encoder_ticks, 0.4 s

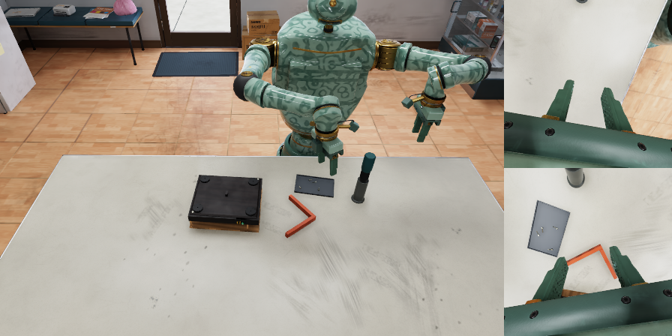R joints 107 14 -88 74 130 -105 -21, 575 -25 213, 1 15 -99, 91 40 7, 61. L joints 113 59 -84 111 -125 128 -81, 464 285 262, 0 0 -100, -100 -2 0, 40. Torso joints 248. Base. Camera 1440 -239 991, -73 -2 -68, -3 100 0
3265,2207,1045,2885,3532,857,1804,61,3329,2720,1096,3316,629,3506,1125,40,248,0,0,2048

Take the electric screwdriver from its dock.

3320,2093,1033,2846,3571,909,2038,68,3329,2721,1096,3316,629,3506,1124,40,248,0,0,2048
